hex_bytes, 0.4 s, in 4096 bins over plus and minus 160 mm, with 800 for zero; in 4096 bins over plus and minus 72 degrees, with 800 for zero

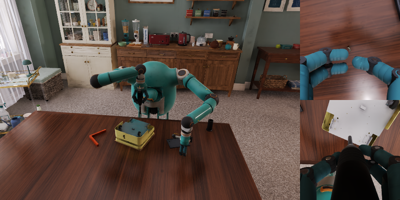R -63 645 1236, -2 100 2, -100 -2 1, 21, tips 0 -20 146, 12 21 146, -12 17 147. L 223 879 974, 0 100 0, 35 0 94, 5, tips 0 12 130, 12 -11 131, -12 -10 131. Base. Camera 922, 0 46 89, 100 -1 0

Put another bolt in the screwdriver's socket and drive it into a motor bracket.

800800800800800800F2D8008008008008008008008008007F281E7FF8018014E4F55800800800800800800800800800800800800
